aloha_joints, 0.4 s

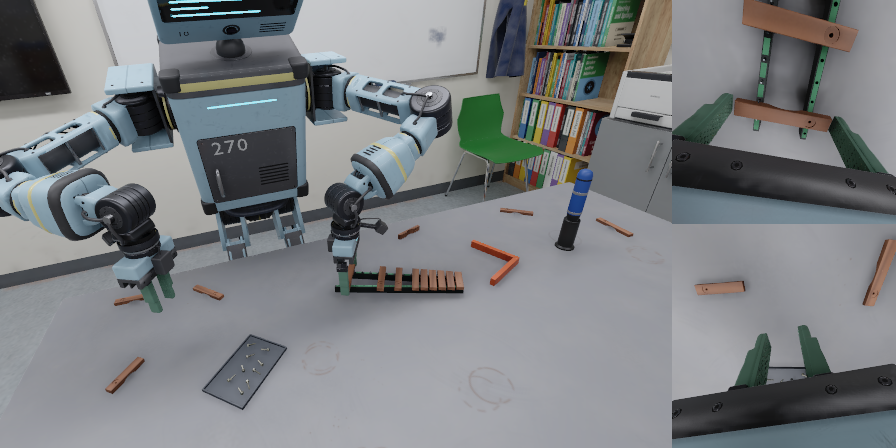R joints 92 52 -82 111 76 -88 -1, 450 -249 123, 0 -1 -100, -87 50 0, 32. L joints 106 36 -118 111 73 -63 140, 412 165 30, 1 1 -100, 87 -50 1, 110. Torso joints 449. Base. Camera 1097 -61 585, -84 25 -49, 32 95 -7
[1.858, 0.621, -2.062, 1.930, 1.269, -1.096, 2.449, 1.00, 1.603, 0.907, -1.428, 1.940, 1.326, -1.528, -0.025, 0.29, 0.449, 0.000, 0.000, 0.000]

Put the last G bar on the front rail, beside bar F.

[1.866, 0.626, -2.056, 1.939, 1.277, -1.105, 2.449, 1.00, 1.603, 0.906, -1.428, 1.940, 1.327, -1.528, -0.025, 0.29, 0.449, 0.000, 0.000, 0.000]
